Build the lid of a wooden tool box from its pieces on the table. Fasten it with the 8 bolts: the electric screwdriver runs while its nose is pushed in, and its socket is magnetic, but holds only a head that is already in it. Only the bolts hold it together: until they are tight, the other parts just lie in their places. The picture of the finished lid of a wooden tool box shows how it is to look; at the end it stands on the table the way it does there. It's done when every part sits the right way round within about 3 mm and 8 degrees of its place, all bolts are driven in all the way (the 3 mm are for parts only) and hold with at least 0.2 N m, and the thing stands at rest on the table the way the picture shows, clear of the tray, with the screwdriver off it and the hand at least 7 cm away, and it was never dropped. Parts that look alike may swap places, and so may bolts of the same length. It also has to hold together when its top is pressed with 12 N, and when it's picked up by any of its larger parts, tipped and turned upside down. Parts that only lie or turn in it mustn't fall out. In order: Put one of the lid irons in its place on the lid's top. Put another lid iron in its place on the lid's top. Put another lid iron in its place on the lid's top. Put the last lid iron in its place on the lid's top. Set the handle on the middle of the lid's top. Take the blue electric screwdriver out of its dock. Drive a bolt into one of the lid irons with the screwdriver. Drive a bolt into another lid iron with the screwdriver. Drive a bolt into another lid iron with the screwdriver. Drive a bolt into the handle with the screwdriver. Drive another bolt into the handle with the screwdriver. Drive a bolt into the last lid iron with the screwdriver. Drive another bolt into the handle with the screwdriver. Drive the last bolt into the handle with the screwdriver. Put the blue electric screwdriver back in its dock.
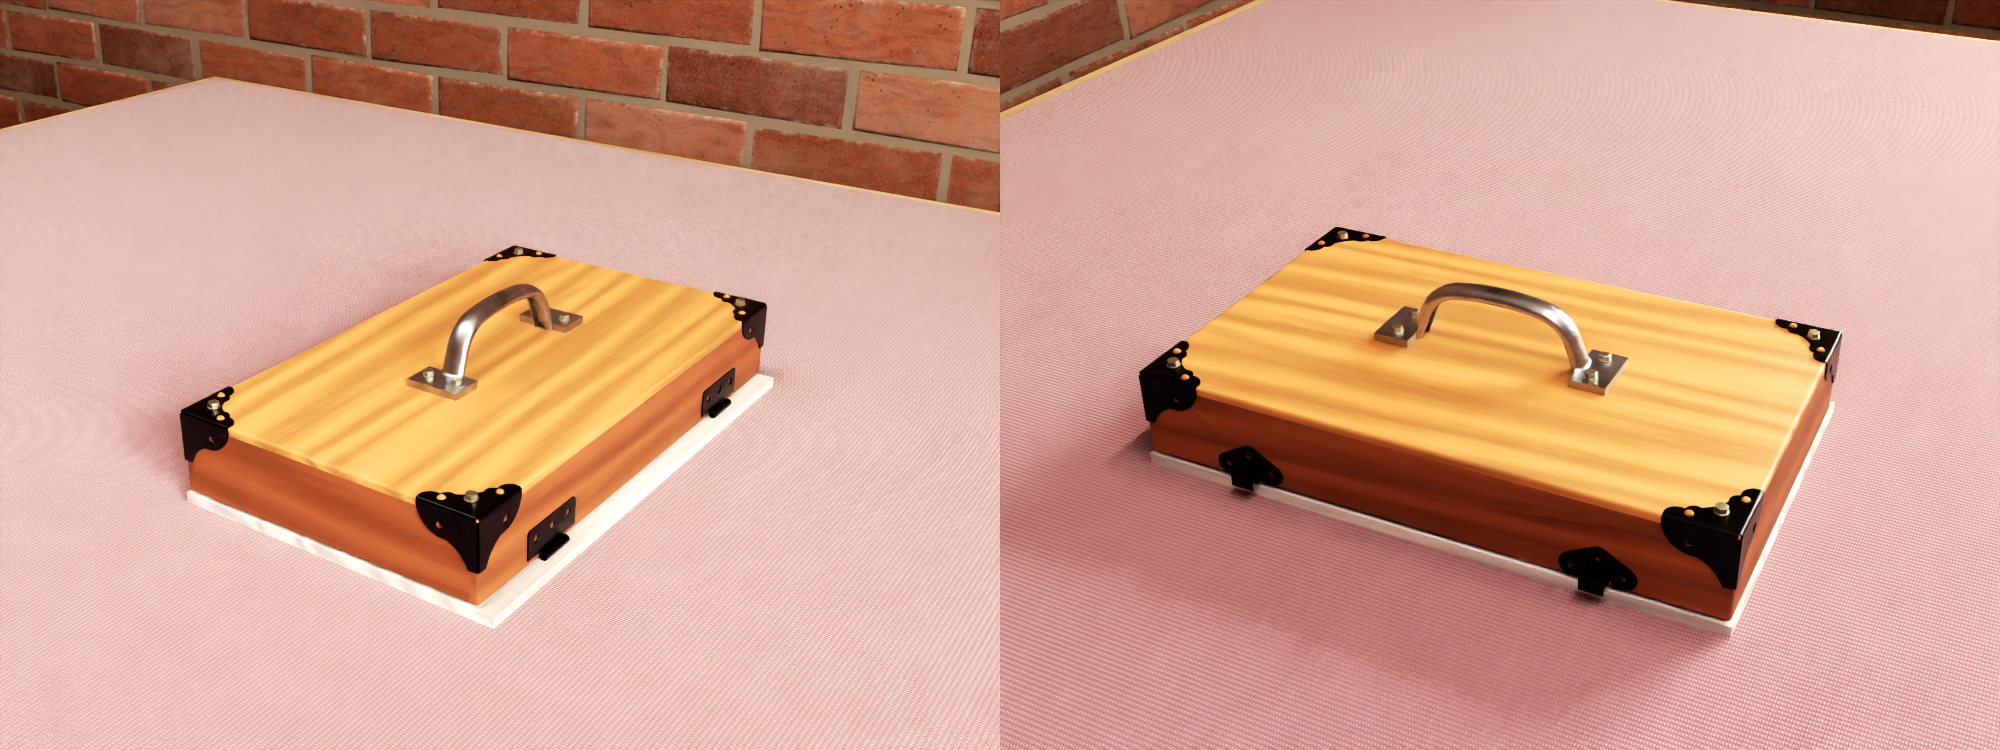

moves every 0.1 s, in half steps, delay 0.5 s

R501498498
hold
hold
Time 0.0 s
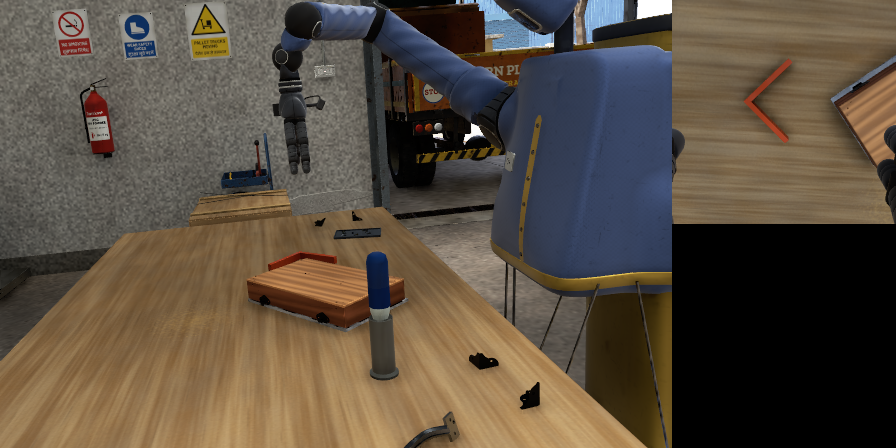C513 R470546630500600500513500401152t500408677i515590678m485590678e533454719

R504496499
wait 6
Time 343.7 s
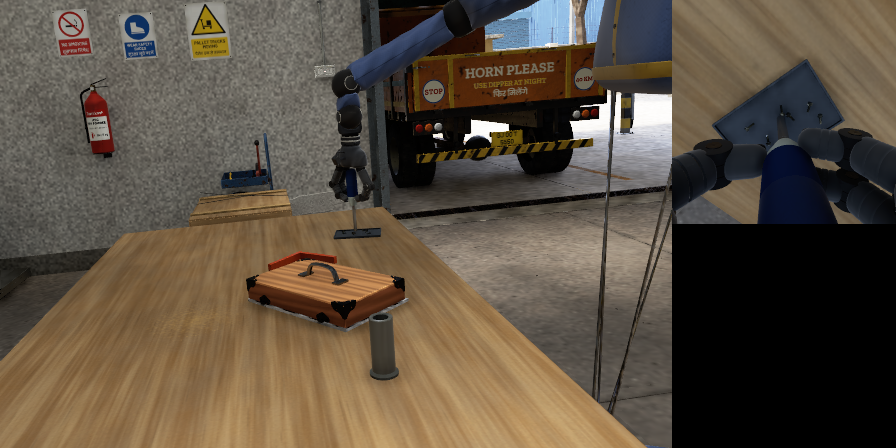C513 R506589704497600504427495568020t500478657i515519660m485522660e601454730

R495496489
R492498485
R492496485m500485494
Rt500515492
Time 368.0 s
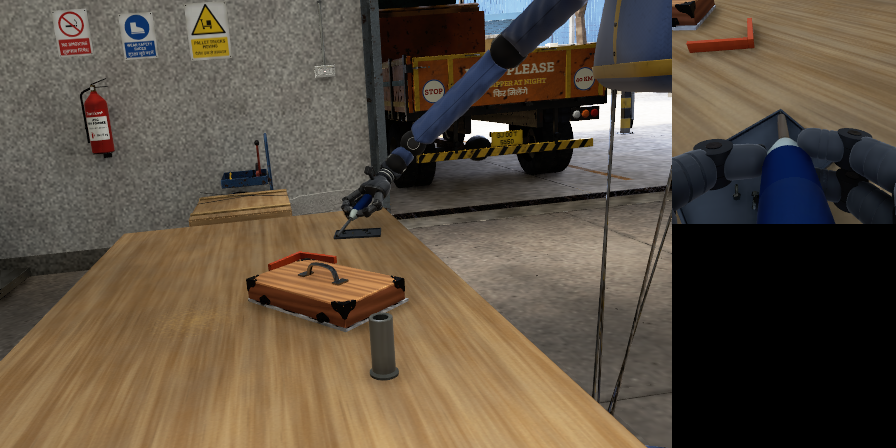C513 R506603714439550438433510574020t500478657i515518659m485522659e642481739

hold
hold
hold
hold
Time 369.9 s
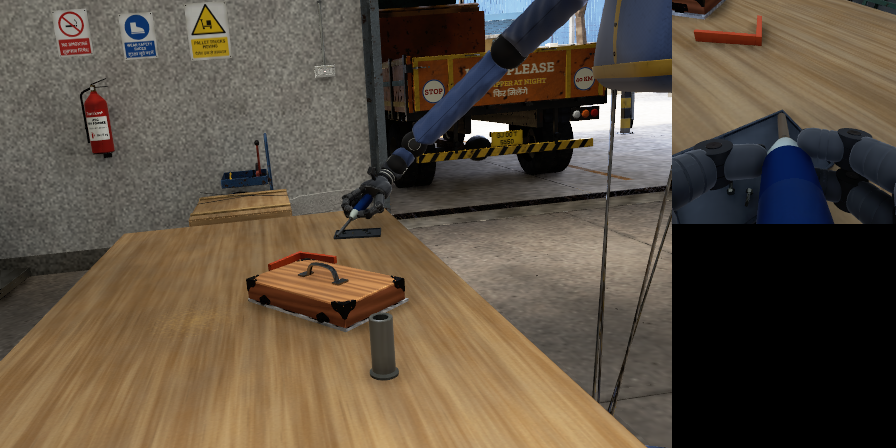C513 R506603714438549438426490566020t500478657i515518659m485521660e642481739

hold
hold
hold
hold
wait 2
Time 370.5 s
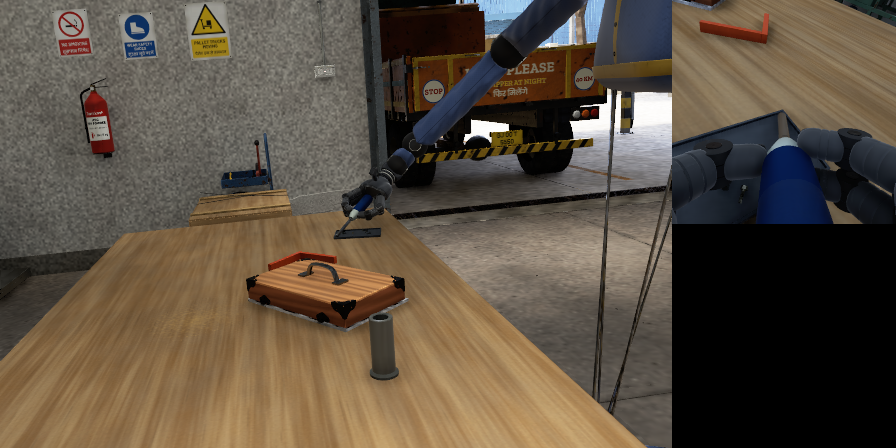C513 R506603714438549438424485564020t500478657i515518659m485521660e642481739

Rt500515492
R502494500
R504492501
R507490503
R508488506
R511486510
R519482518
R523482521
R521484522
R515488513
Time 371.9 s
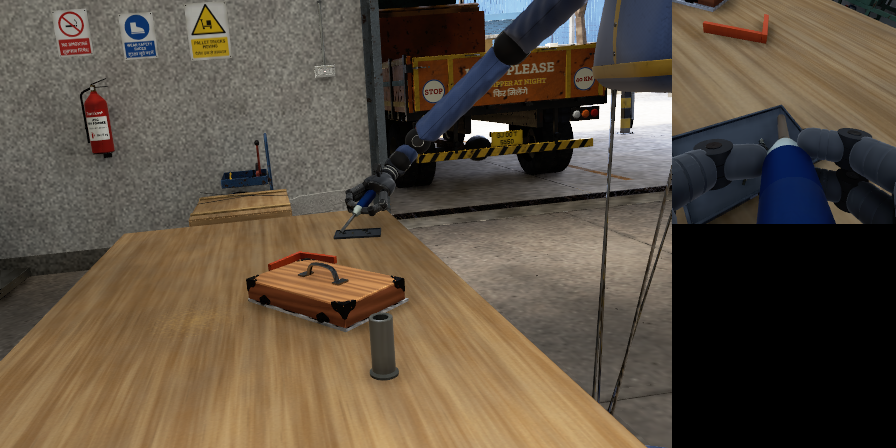C513 R510600719438549439425485564020t500478657i515518659m485522659e645478741

hold
Rm500484492
hold
hold
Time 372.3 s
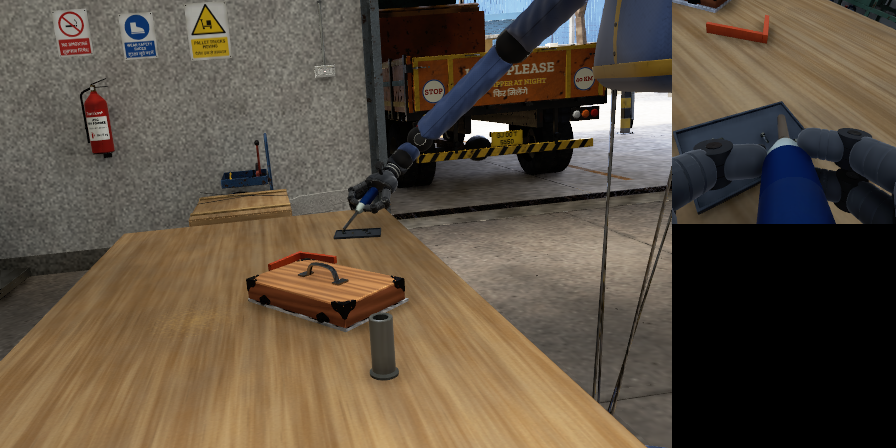C513 R511599721438549438424485564020t500478657i515518659m485522660e647477742

hold
hold
hold
hold
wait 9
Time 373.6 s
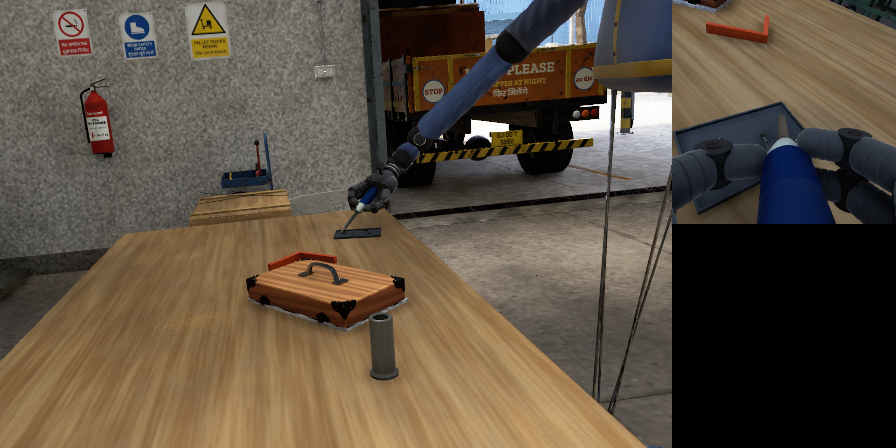C513 R511599721438549438424485564020t500478657i515518659m485522660e647477742

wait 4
R503492495
R504486489e492496500
R504478474504498501500
R507470457509496502500
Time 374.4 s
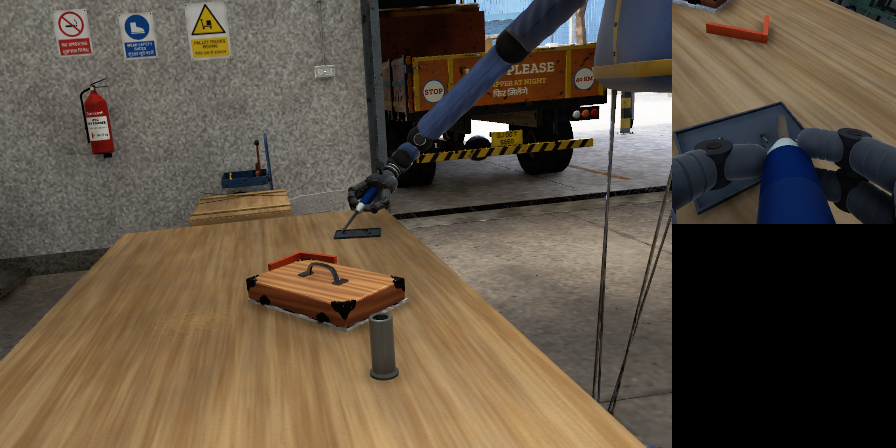C513 R511599721438549438424485564020t500478657i515518659m485522660e647477742

R509462440513494501500
R508454426516492500500
R509456416520490499500
R510460411522490499500
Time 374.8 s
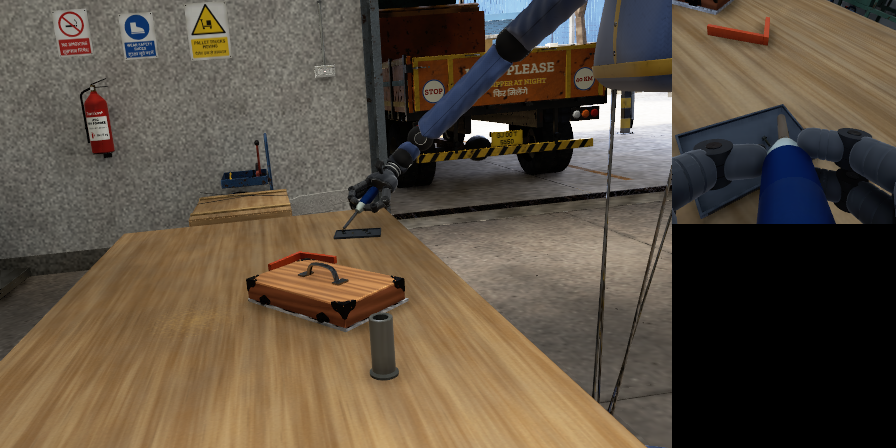C513 R512598719438549439424485564020t500478657i515518659m485522660e647476742

R510464411524488498500e494470508
R508464410524486498500
R508466410522486499500
R509466407522486499500
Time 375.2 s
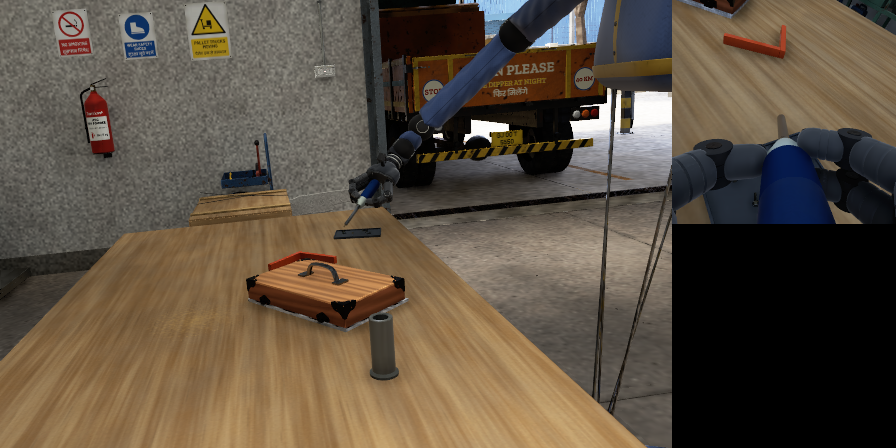C513 R513591706440555441422478558020t500478657i515518659m485522660e650469745

R509468407522484499500i500491496
R507468406522484499500e464492496
R507472408524484497500
R507472406524484497500
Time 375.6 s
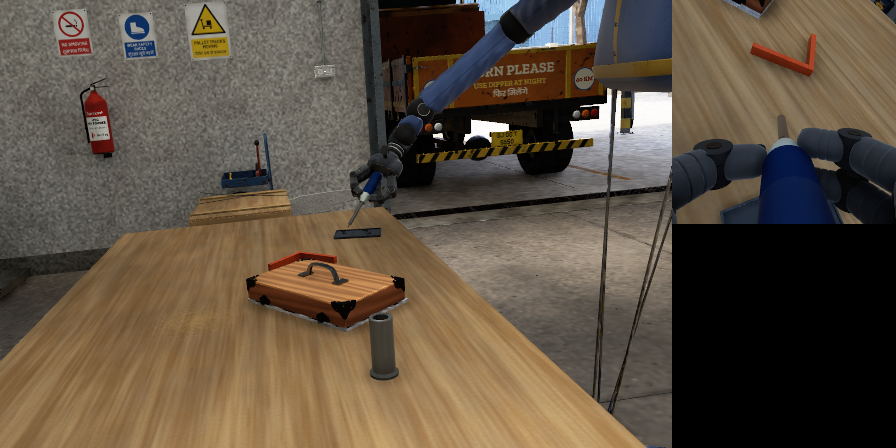C513 R515584687445565447417468547020t500478657i515518659m485522660e651462747

R507474404521484495500
R507478404521484495500
R507478404521482495500e430504479
R507478404521482495500
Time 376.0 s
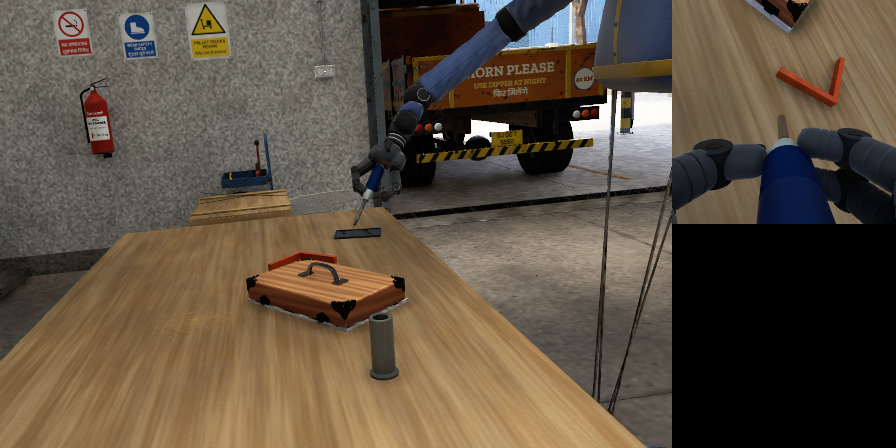C513 R517579668451573453413462532020t500478657i515518659m485521660e647460747

R506478402521482495500
R506482402519482495500e411506463
R506482400519482494500
R506482402519482494500
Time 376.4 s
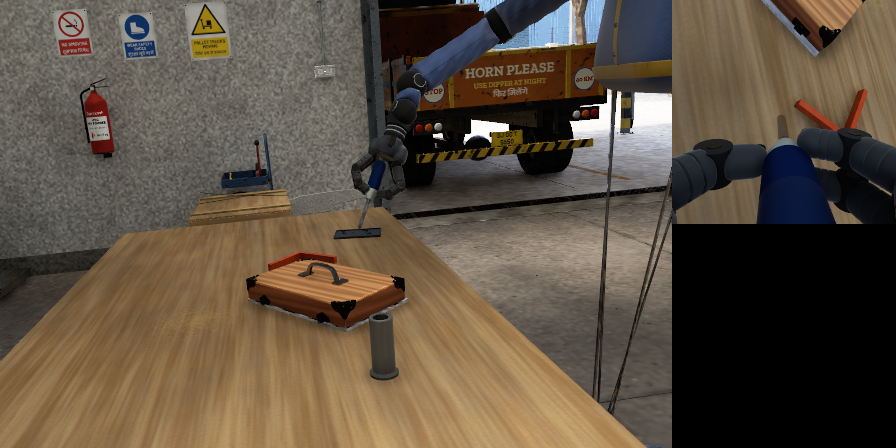C513 R518575648458581460409460514020t500478657i515518659m485522660e636461744

R506484402519482494500e394502440
R504484403519482494500
R506486400519482492500e385496420
R506488400519480492500
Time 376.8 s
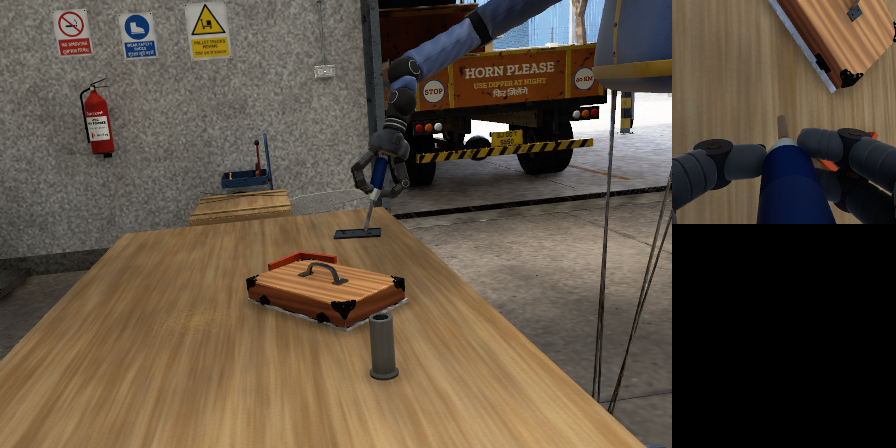C513 R519572628465588467408462496020t500478657i515518659m485521660e618463737

R506490400519480492500e387492403
R506494402518480490500
R506492402518480490500
R508492402516480490500e406488386
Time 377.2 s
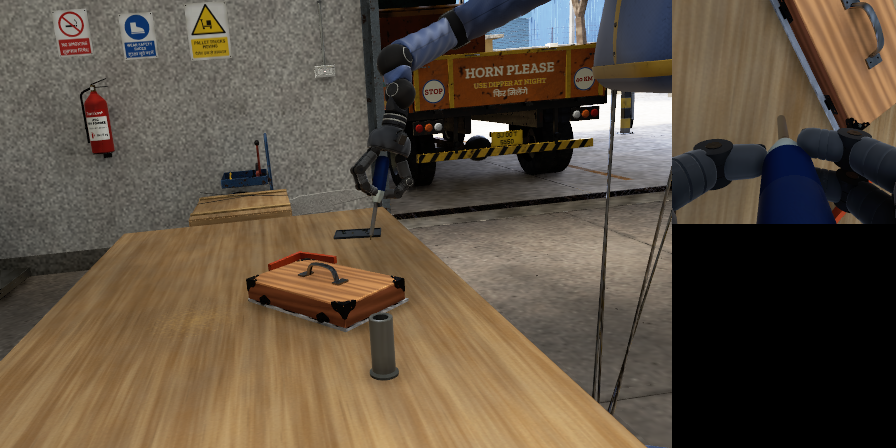C513 R520569608472593475408467479020t500478657i515518659m485522660e595463724

R506494400516480490500e407470380
R506498402516482490500e411452375
R504500409514482491500e423452378
R504502413512484491500e434444382
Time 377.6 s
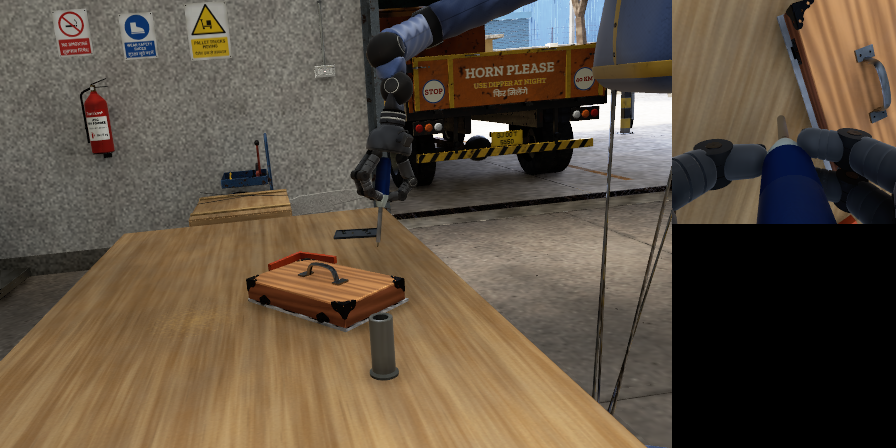C513 R522568587481597484411476461020t500478657i515518659m485522660e572462704

R509506422509488494500e444440390
R504504437505492497500e461450412
R509512457503494497500
R504508472
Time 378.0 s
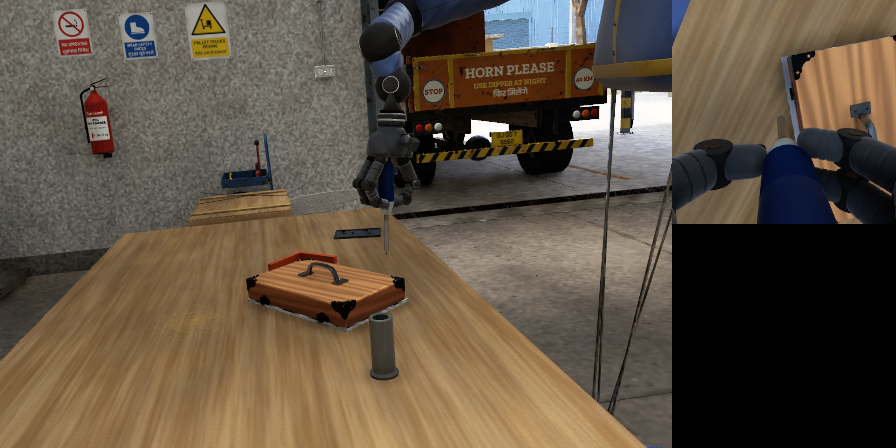C513 R523568567490599493416488447020t500478657i515518659m485522660e552456678

R505512485
R502506491
R501502496
hold
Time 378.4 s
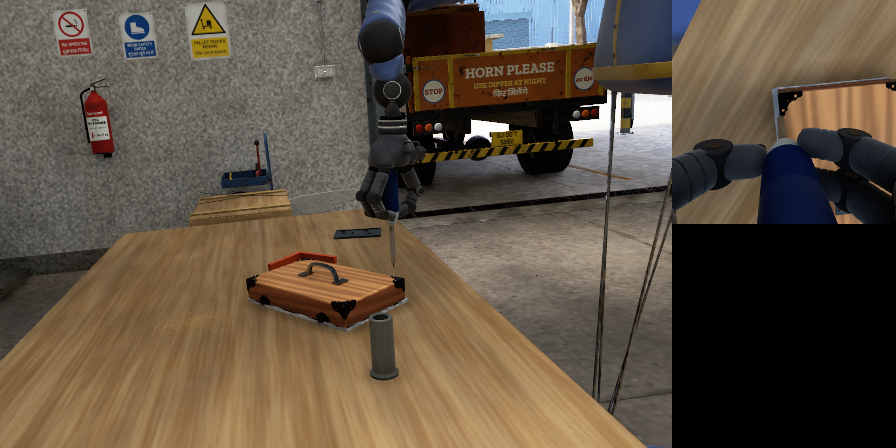C513 R524571552494600499421495439020t500478657i515518659m485522660e540445654

hold
hold
hold
hold
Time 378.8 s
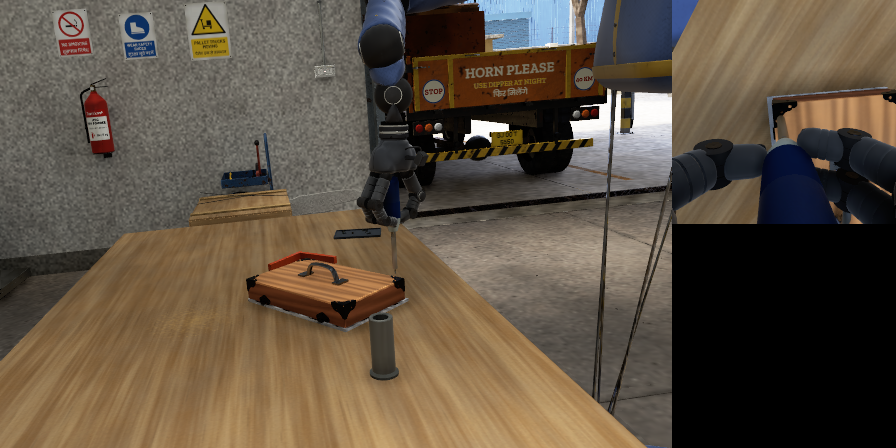C513 R524573549495600499421495439020t500478657i515518659m485522660e539447649

hold
hold
hold
hold
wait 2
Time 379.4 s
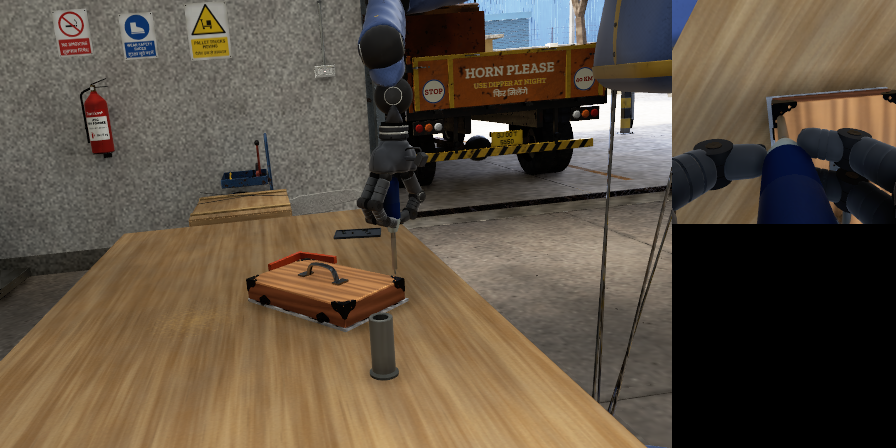C513 R524573549495600498421495439020t500478657i515518659m485522660e539447649

hold
hold
hold
hold
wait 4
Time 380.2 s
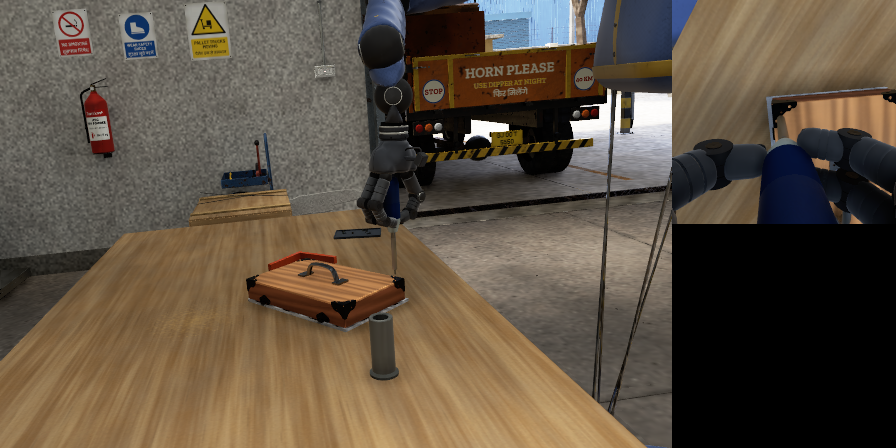C513 R524573549495600498421495439020t500478657i515518659m485522660e539447649

R503498497
R503502493
R503504493
R503504495
R503502497
R503500497
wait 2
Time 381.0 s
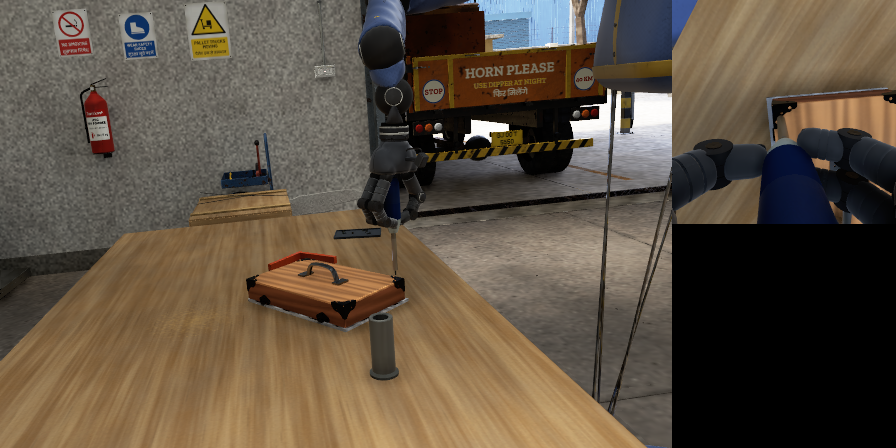C513 R524574549495600498421495439020t500478657i515518659m485522660e539447649

hold
hold
hold
hold
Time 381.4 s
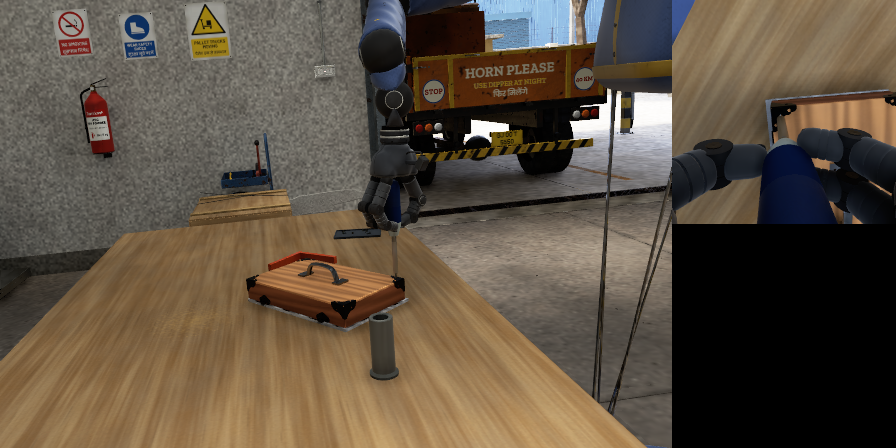C513 R524575549495600499421495439020t500478657i515518659m485522660e539448648

hold
hold
R501496498
hold
R501498498
hold
hold
R501496496
R501498496
hold
R504498499
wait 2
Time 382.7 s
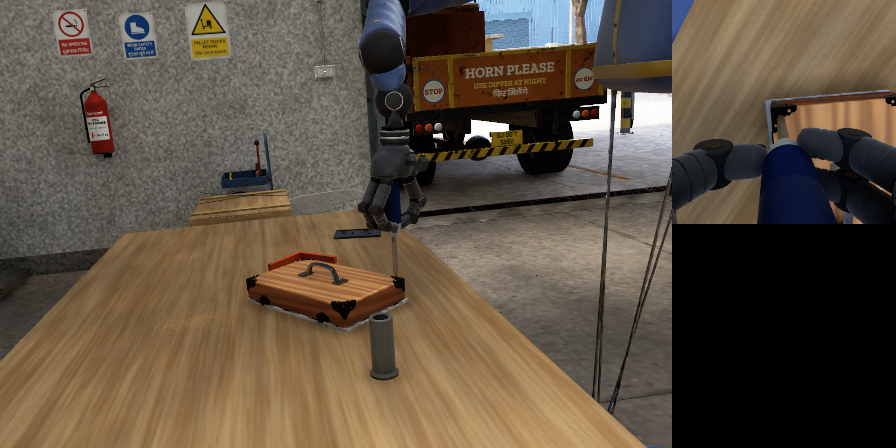C513 R524576549495600499421495439020t500478657i515518659m485522660e539449648

R502496500
R502498500
R500498500
R500498498
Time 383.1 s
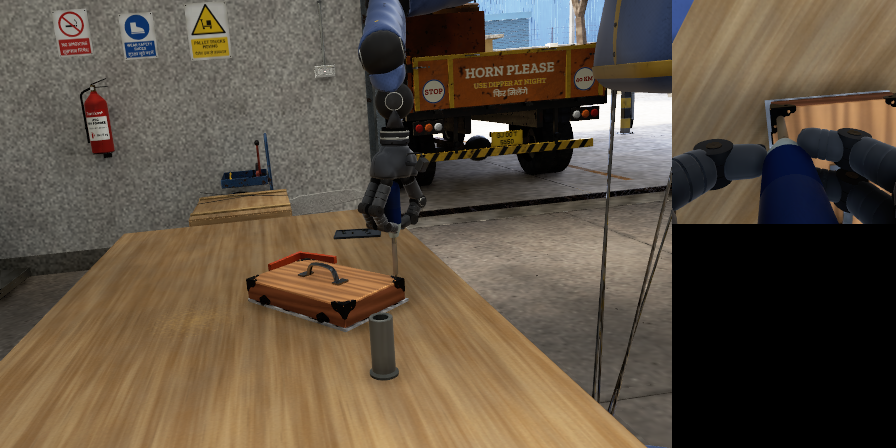C513 R524576548495600499421495439020t500478657i515518660m485522660e539449648

R499496496
hold
R501498496
R503498495
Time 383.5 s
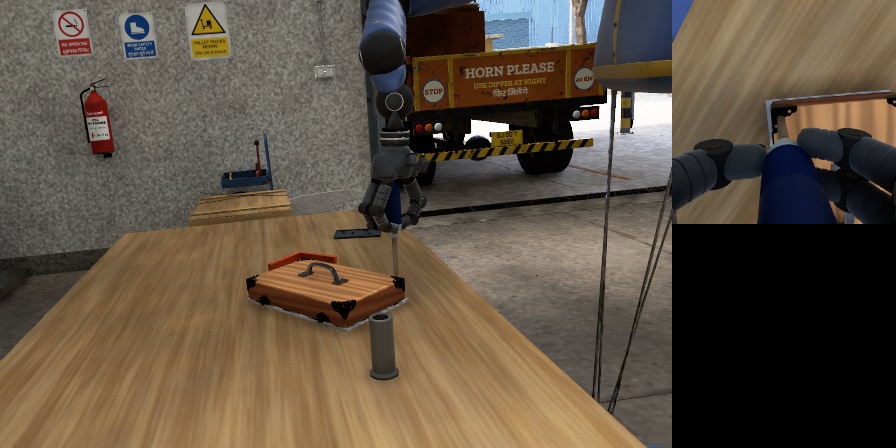C513 R524576549495600498421495439020t500478657i515518660m485522660e539449648

hold
R503496497
R506498499
hold
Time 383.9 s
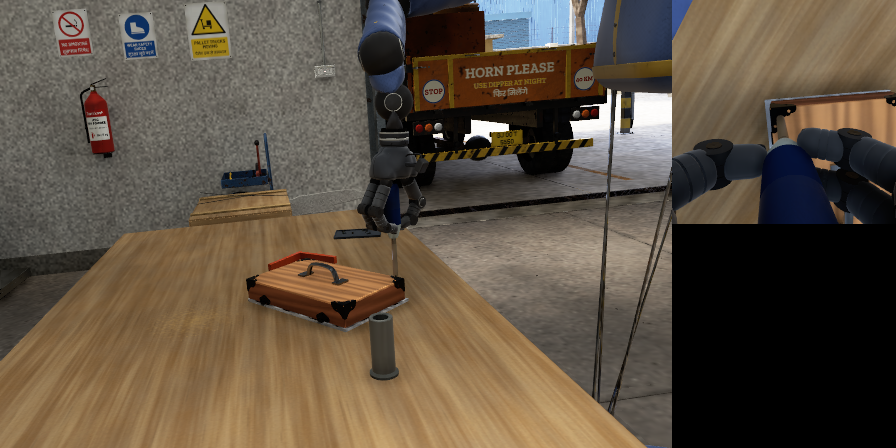C513 R524576548495600499421495439020t500478657i515518660m485522660e539449648

R504498501
R502498501
R500498502
R498496500
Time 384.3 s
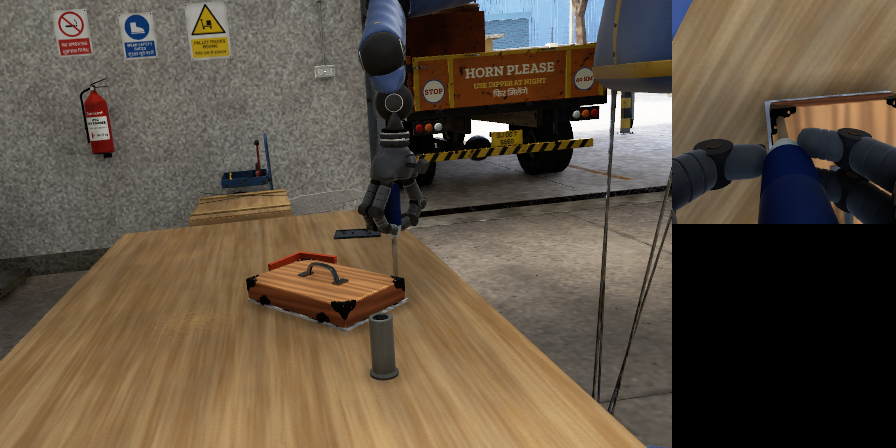C513 R524577548495600499421495439020t500478657i515518660m485522660e539450648

R498496499
R497498495
hold
R503498495
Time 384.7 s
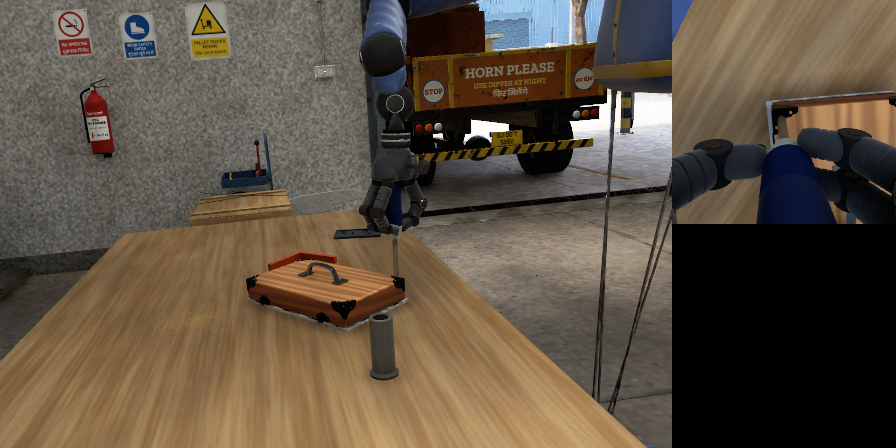C513 R525577549494600498421495439020t500478657i515518660m485522660e539450648

hold
R503496497
hold
hold
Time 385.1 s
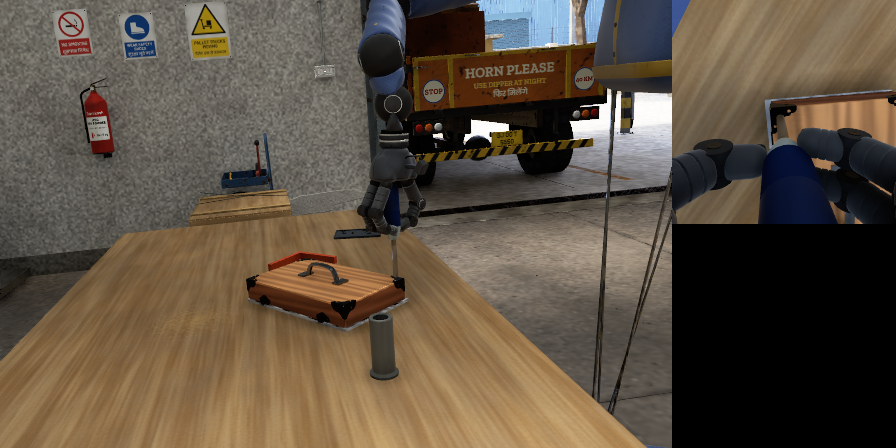C513 R524577549495600498421495439019t500478657i515518659m485522660e539450648

hold
Re565706542
hold
R502502508i500490495e550650529
R500502510e524562513
R502502500
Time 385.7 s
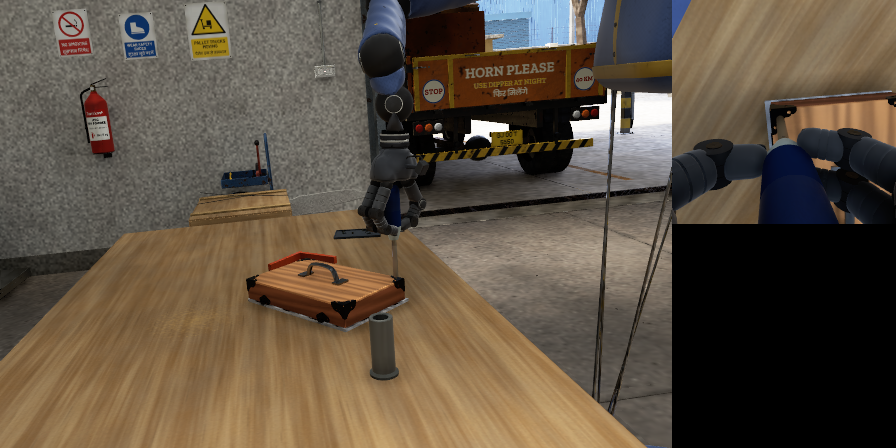C513 R524577548495600499421495439019t500478657i515518659m485522660e539450648

Rm500485493
hold
hold
hold
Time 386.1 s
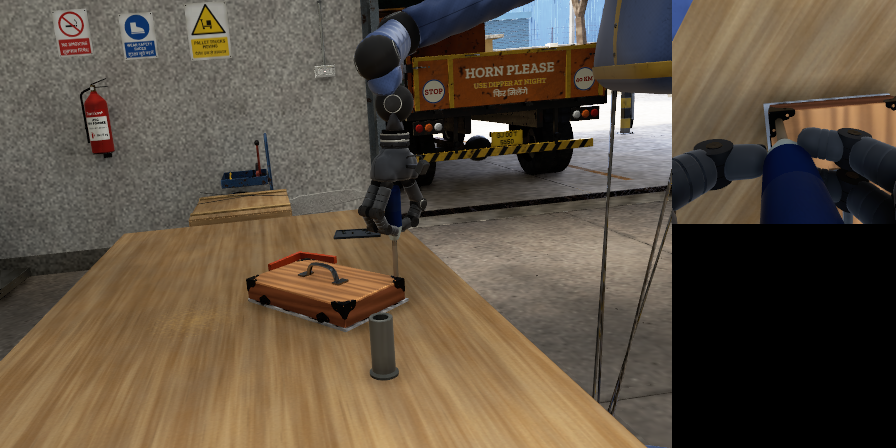C513 R524577548495600498421495439019t500478657i515518660m485522660e546473653

hold
hold
hold
Rt500514493
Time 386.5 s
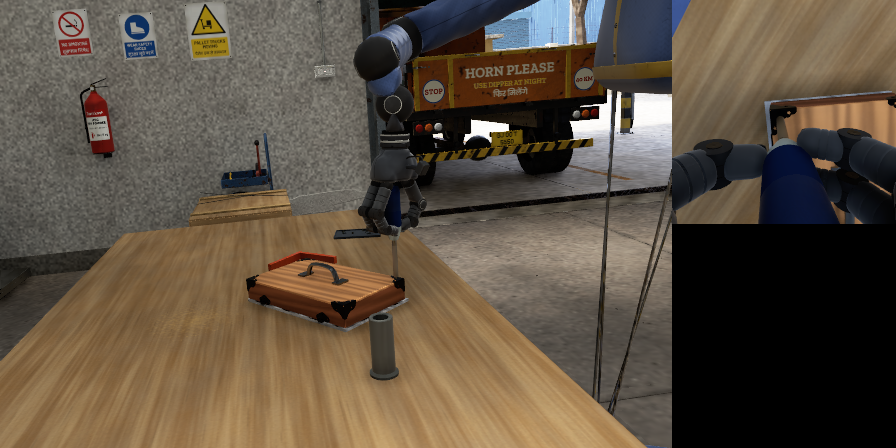C513 R524577548495600498421495439019t500478657i515518659m485522659e546474653

hold
hold
hold
hold
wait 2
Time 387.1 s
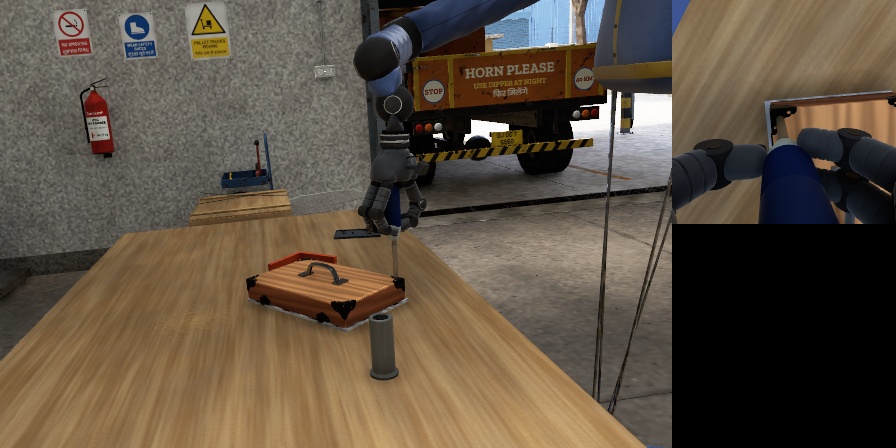C513 R524577548494600498421495439019t500478657i515518659m485522659e546474653

hold
R503502497e498488499
R503504497e493480497
R501506498e493480497
R502508500e494482499
Re494478499
Re493480497
Re493480497
Re493480497
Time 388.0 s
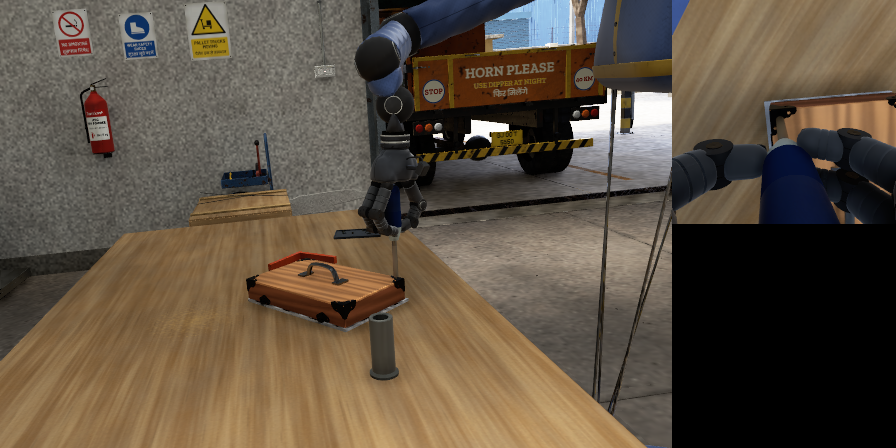C513 R524578548494600499421495439019t500478657i515518659m485522659e545471652

R502504500e493480497
Re493480497
Re495480495
Re495482495
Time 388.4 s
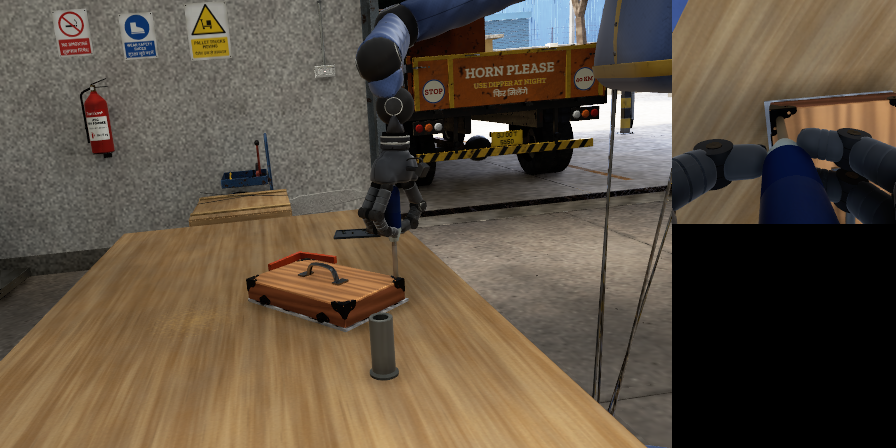C513 R524578548494600499421495439019t500478657i515518659m485522659e543466652

hold
hold
hold
hold
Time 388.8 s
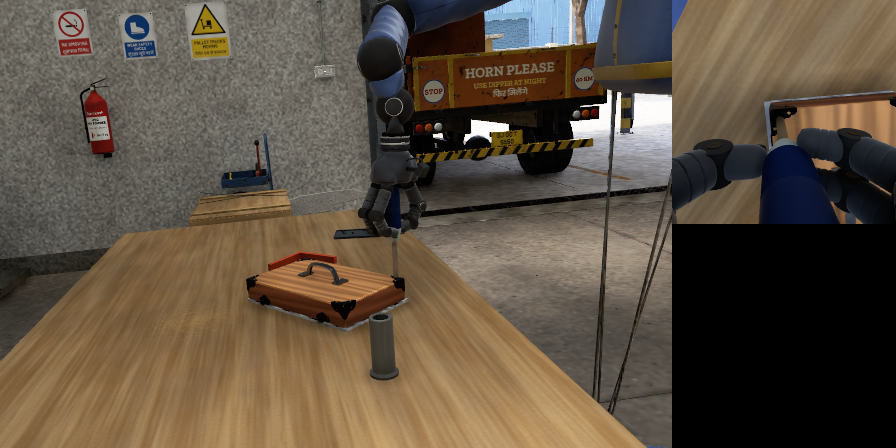C513 R524578548494600499421495439019t500478657i515518659m485522659e541461651

R503504497
hold
hold
R502504500
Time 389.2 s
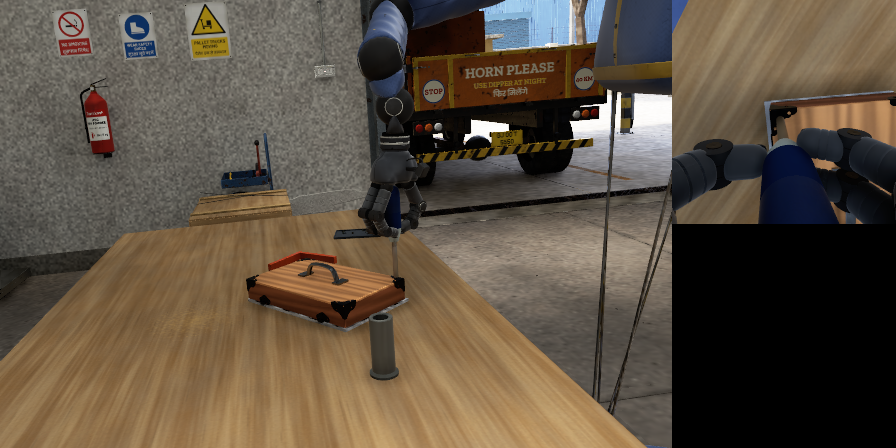C513 R524578548494600499421495439019t500478657i515518659m485522659e540458650

hold
hold
hold
R503504497
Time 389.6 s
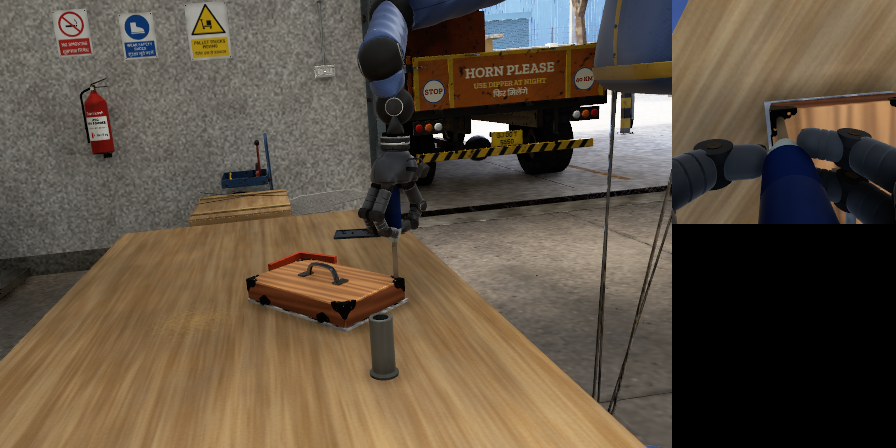C513 R524578548494600498421495439019t500478657i515518659m485522659e541458650

hold
R501504498
hold
hold
